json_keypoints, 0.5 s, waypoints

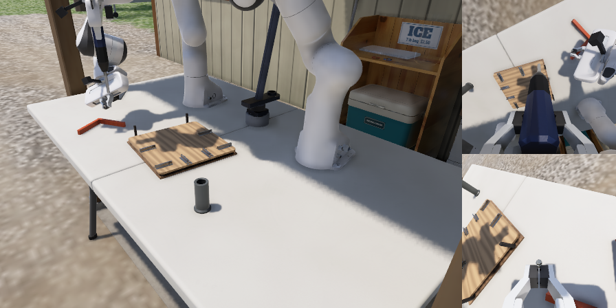R 516 -306 112, 35 70 -63, 56 -69 -45, 2. L 550 -163 399, 1 -1 -100, -37 -93 0, 33. Camera 945 966 587, -56 -67 -48, -77 64 0
{"right": {"points": [473.7, -389.7, 186.9, 509.9, -298.7, 116.8, 522.1, -313.6, 107.0]}, "left": {"points": [548.9, -161.9, 519.1, 539.6, -187.3, 399.2, 559.5, -137.7, 399.0]}}

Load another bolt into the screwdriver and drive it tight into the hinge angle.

{"right": {"points": [491.4, -321.0, 201.3, 527.8, -219.0, 148.8, 545.1, -228.6, 145.9]}, "left": {"points": [548.7, -161.7, 520.5, 545.8, -171.7, 400.6, 553.2, -153.1, 400.5]}}
